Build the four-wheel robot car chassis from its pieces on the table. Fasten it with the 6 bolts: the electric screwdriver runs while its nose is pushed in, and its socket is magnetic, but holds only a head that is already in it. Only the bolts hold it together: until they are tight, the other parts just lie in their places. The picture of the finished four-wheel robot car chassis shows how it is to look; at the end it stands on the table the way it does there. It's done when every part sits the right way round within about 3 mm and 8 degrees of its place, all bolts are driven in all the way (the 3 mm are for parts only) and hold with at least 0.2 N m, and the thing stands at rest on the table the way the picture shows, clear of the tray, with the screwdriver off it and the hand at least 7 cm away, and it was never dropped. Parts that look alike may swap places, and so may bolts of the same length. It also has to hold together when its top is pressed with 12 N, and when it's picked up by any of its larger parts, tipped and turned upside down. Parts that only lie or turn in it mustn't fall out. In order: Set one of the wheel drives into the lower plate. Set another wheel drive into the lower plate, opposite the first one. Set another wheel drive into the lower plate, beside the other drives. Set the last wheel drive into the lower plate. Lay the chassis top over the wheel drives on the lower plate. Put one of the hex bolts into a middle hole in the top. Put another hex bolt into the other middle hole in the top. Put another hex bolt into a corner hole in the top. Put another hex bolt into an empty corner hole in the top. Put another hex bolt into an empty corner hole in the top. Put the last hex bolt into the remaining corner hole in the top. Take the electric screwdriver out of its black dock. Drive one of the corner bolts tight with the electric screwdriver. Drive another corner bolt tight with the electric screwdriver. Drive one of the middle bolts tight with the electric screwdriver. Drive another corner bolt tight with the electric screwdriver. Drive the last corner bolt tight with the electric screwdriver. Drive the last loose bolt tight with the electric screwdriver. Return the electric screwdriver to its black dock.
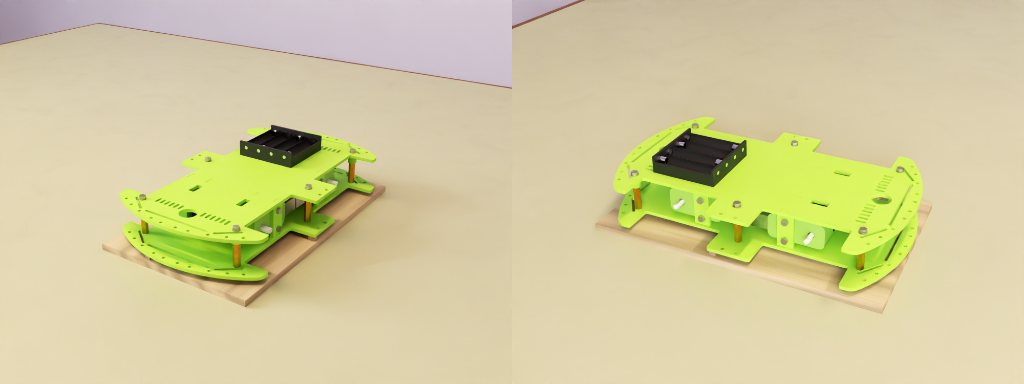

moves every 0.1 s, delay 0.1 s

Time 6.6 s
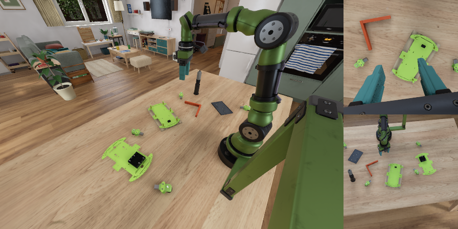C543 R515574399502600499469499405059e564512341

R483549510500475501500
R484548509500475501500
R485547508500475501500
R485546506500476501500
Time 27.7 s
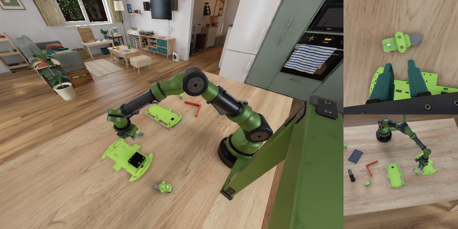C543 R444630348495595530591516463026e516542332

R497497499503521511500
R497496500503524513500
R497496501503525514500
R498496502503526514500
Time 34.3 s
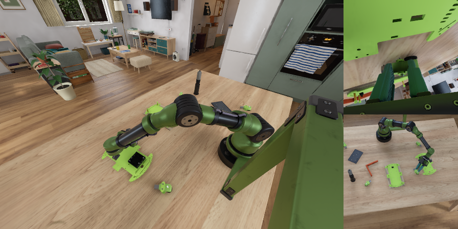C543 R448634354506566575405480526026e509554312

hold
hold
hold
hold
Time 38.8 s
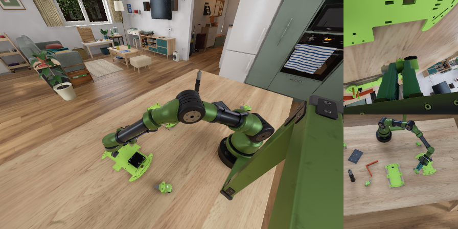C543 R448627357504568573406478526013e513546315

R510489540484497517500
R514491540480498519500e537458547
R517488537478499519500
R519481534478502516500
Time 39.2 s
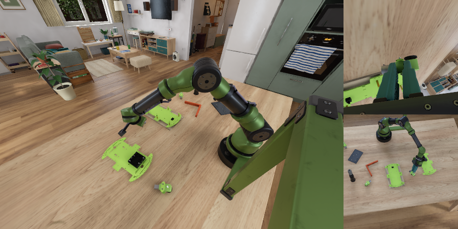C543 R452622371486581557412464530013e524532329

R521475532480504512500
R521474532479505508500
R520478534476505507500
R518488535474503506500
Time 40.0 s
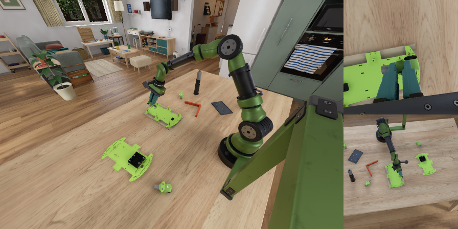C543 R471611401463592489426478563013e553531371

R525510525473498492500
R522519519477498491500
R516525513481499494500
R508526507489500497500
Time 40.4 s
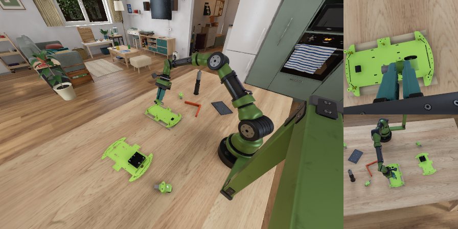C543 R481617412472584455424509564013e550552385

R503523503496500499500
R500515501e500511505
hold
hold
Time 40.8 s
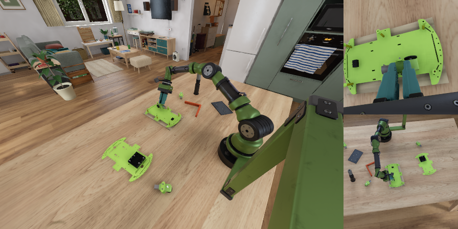C543 R482625413473581449424515563013e549557388

hold
hold
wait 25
R501501500501500500500
R501503500505500499500
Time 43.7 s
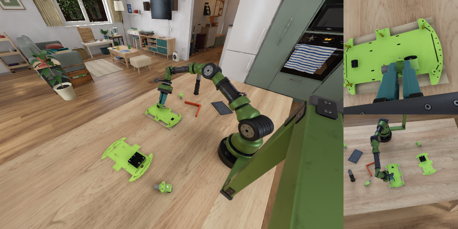C543 R482625413473582449424514563013e549557388

R502504501506500499500
R502504500504500499500
R502504499
R502503499
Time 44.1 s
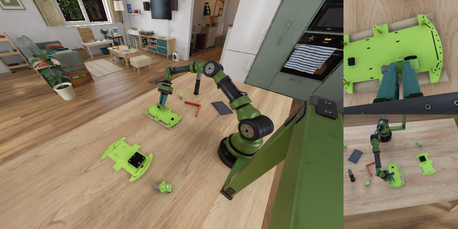C543 R483626413474585454424511564013e550554387

R502502500
R501502500
hold
R500503500
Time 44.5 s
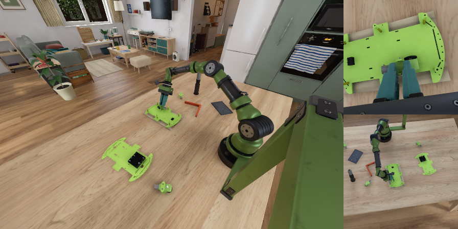C543 R483627413474585454424511564013e550554387

R500503499
hold
R500503499
R499503499
hold
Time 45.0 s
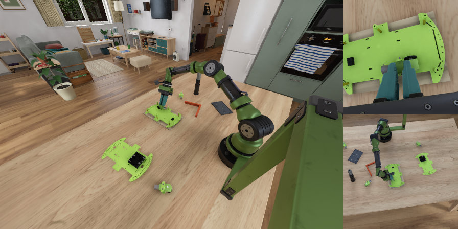C543 R483627412474585454424511564013e550554387

hold
R500502499500500501500
R501502499497500502500
R501502500495500503500
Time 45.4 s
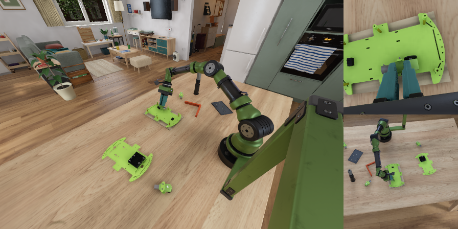C543 R483627412473585454424511564013e551554387

R501503501495500504500
R501503501496501504500
R500502501497501503500
R500502501497500502500
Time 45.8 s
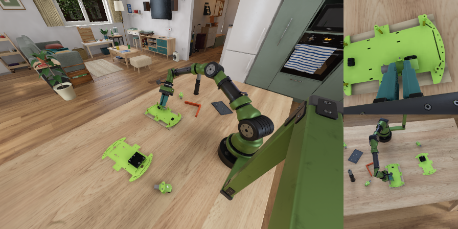C543 R484628413468580449424511564013e553557389

hold
R499502500500500500500
hold
R499503500501500501500
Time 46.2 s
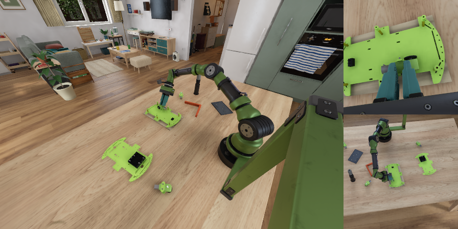C543 R484628413467578447424512564013e553558390

R500501500502500503500
R500501500504500504500
R501501500504500505500
R501501500504500505500
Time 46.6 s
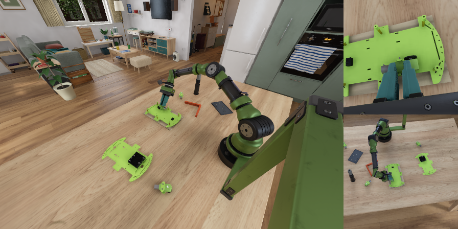C543 R484628413464579450423506564013e555556390

R501501500504501504500
R501502500503501503500
R501502500502500503500
R501502500502500502500
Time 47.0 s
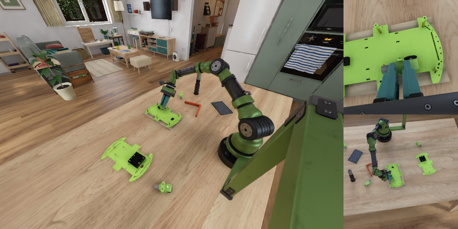C543 R484628413460579453424499565013e559553390

hold
hold
hold
R501503500
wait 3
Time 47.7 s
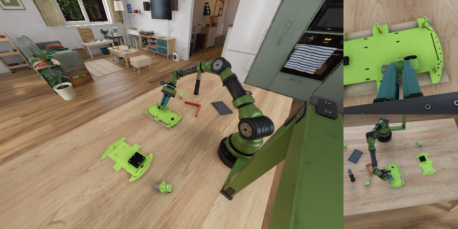C543 R484628413458578454424497565013e559552389

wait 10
R500503500500500499514
R500503500500500499511
hold
hold
hold
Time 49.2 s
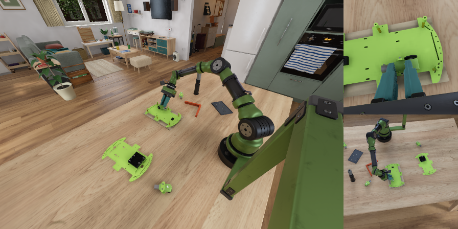C543 R485629413459579454424498565024e559552389

hold
hold
hold
hold
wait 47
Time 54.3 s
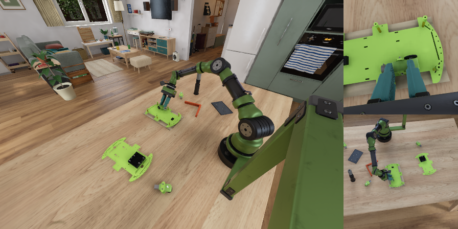C543 R484629413459579454424498565024e559552389

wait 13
R502494502
R505486506
R511479513502501500500
R517476519503502499500
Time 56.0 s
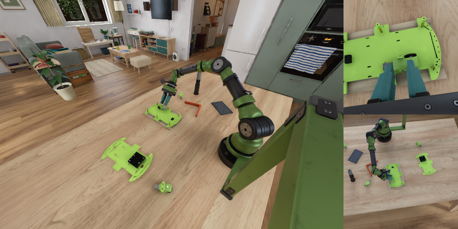C543 R487624415459579455424497565024e561550389

R525482527505506497500
R533493534508510494505
R538500538510512493500e517488497
R540502540511513493500
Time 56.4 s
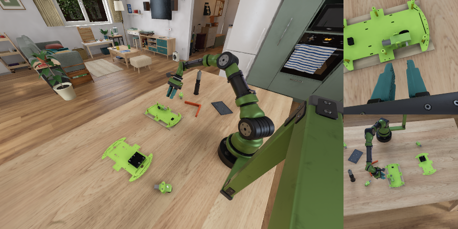C543 R500619429460586469433495574024e566544387

R541502541512513493500
R541502539512513492505
R541502539512513492504
R540503540511513493497
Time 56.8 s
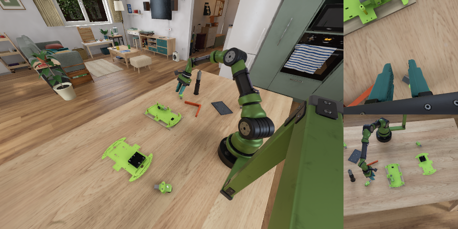C543 R518620445466594492447488584029e571540385

R535510538510512494500
R528520533509510494500e504509507
R517524521506506496500
R507523509503503498500
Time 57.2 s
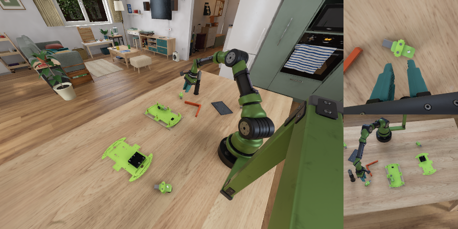C543 R531627459474596508459482589026e573543387

R501515502
R499507499
hold
hold
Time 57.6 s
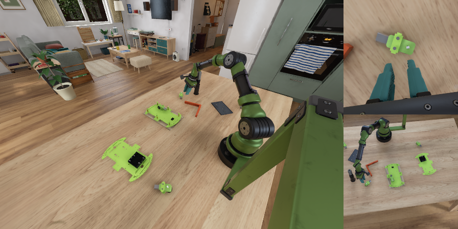C543 R531631459475596509459481589026e573545388

hold
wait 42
R500499501501498500500
R500497502503493500500
R499495503506488501500
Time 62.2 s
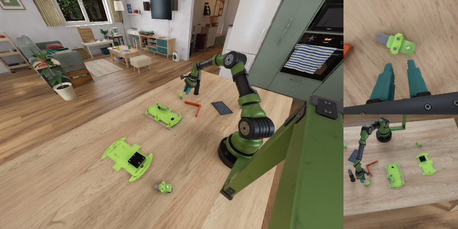C543 R531630459474596510455479587026e573545388

R498495504508484501500
R497494503510480501500
R496495502512477502500
R495495501512475502500
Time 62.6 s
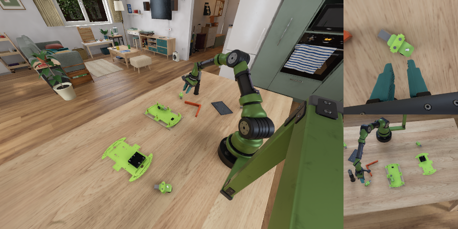C543 R530628461469594516433467567026e577543387

R494496499512474501500
R494497498512473500500
R494497498512473499500
R495497499512474499500
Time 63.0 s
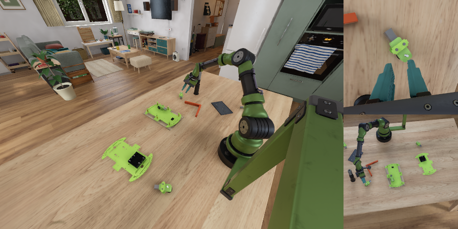C543 R528627460463591518416459535026e581543387

R496497500513474500500
R497497500514474500500
R496497499514475499500e507498498
R497498498514475499500e501495496
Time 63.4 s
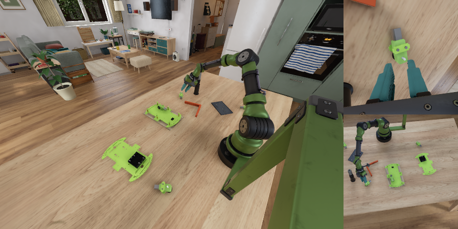C543 R526625460456588521410458487026e587543387

R498498496515475499500e501494496
R501500495515475499500e504495496
R502501494515475498500e504496496
R503503494515475497500e505496497
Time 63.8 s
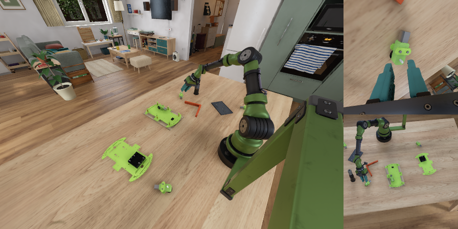C543 R526625458450584522422468446026e588541385

R505504493516475497500e505497497
R506504493516475497500e506497497
R505503494516475497500e505498497
R504502495516476497500e505498498
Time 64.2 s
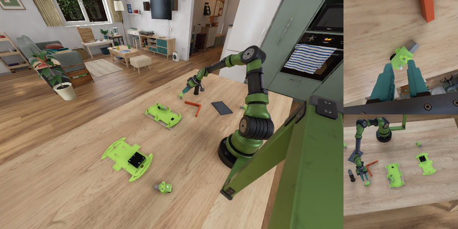C543 R528627455446581523447488416026e590540384

R504503494516476497500e505498498
R503502495516477497500e505499499
R504502497515479498500e505500499
R504501499513482498500
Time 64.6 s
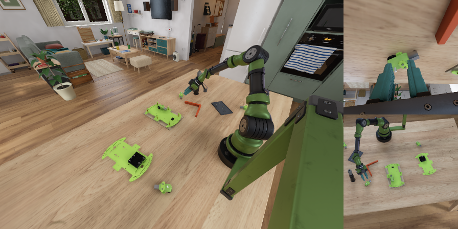C543 R529628453442578522477511403026e592539383

R504501500510486499500e503501500
R503501500506491499500
R501500500503496500500
R500500500501499500500
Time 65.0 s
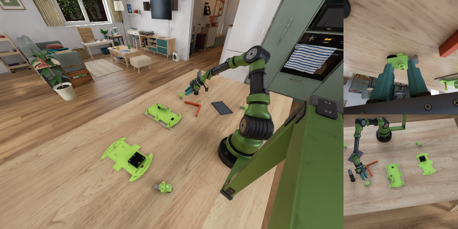C543 R530628453440577522491521403026e594540383

hold
hold
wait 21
R499501501
R494506502e491502503
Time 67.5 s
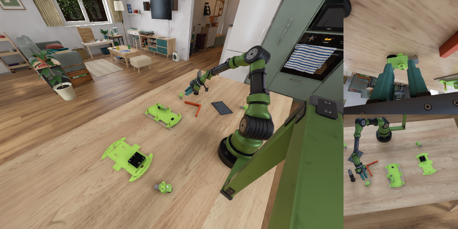C543 R530628453440577522492521403026e594540384

R490511503
R489511503e486506506
R492510503
R494507502
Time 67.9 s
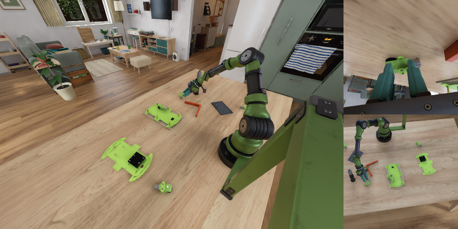C543 R526633455440577522492521403026e588542386

R497505502
hold
hold
R500500500499500500474
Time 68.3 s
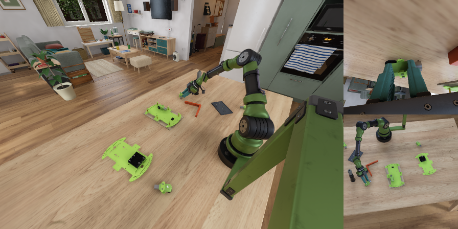C543 R525634455440577522492521403026e588543387

hold
hold
hold
hold
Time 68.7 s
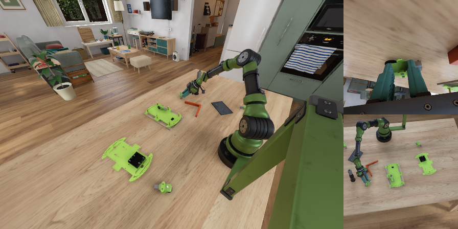C543 R525634455440577521492520402014e588543387

hold
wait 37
R500493500
R500484500e494488492
R494477494503499499500
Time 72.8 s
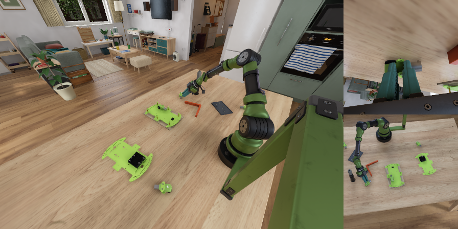C543 R525632455440577521491520402013e587541386

R485476485507495498500
R477478475510490496500
R473482465511486494500
R475483459510484492500
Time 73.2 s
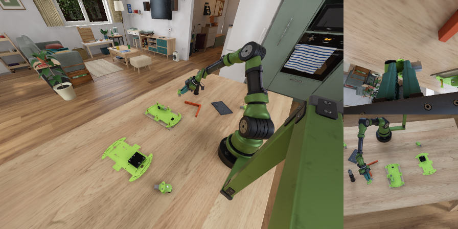C543 R518622447442578524502531405013e583531378

R480482457509485489500
R482479457509486487500
R483479458509488485500
R481483458509489482500
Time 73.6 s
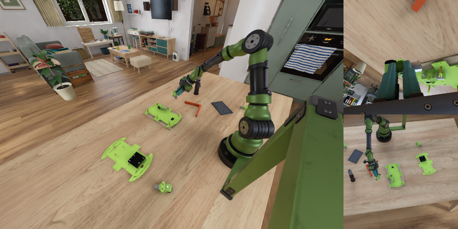C543 R510615431449583523525541412013e577522367

R477490457510490478500e468486462
R473495461509490475500
R472499469508490474500
R470500476507491472500
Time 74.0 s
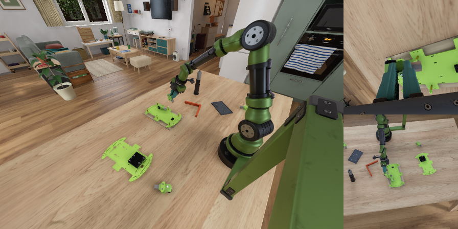C543 R498610412476593529555537425013e558516350

R469501482506492471500
R468501485506494471500
R468502487507496471500
R469505488507498472500
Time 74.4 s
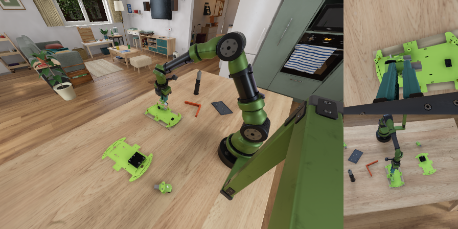C543 R485610405514592536574515434013e536528349

R470508488508499472500
R473514489508498475500
R478521489507496479500
R486525493505496486500
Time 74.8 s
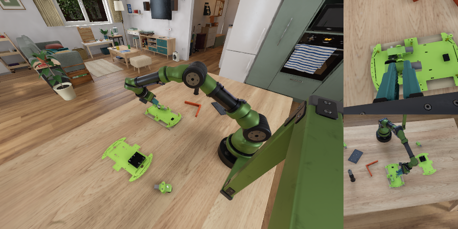C543 R472615400546576546577492436013e513553345

R494525497502498494500
R499518500
R500509500
hold
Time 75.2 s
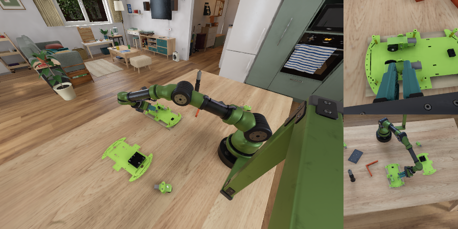C543 R470624399551570549578487438013e510560344

hold
hold
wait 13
R501501500
R502504500500500499500
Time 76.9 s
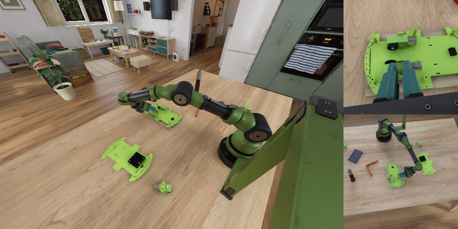C543 R470624399551570549578487438013e510560344

R502505499500501499500
R501505499
R501503498
R501503498
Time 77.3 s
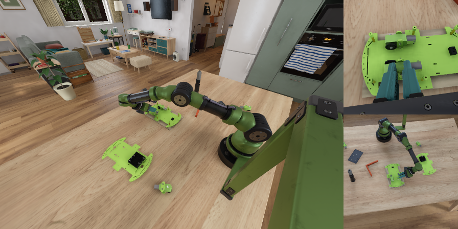C543 R470626398552570549577486438013e509561344

R500503499
R500502499
R501501500
hold
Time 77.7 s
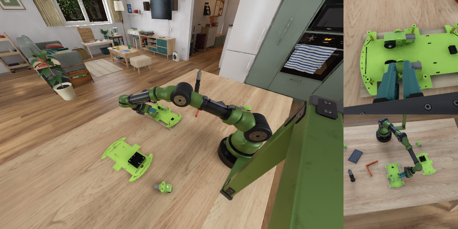C543 R471627398552570549577486438013e509561344

R501502501
hold
R501502501
R501502502
hold
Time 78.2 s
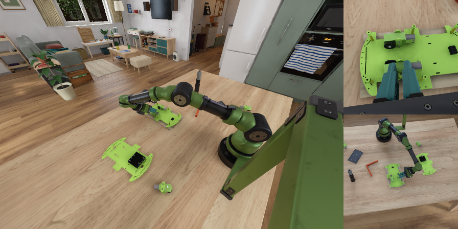C543 R471627398552570549577486438013e509561344

hold
R501502501501499499500
R500502500504499497500
R499502499505499496500
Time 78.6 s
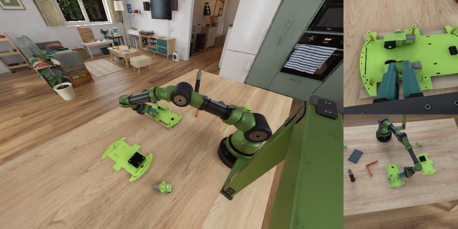C543 R471627398553568551577486438013e509562343

R499502499505499496500
R499502499504499497500
R499502500503500498500
R499502500502500498500
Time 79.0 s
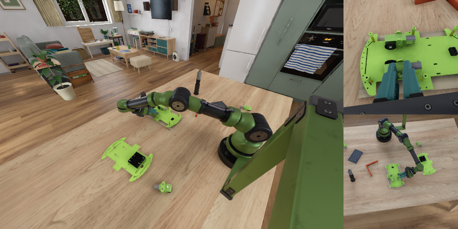C543 R470628397556562555577486438013e507565341

R499502500
R499502501
R499501501
R499501500501500502500
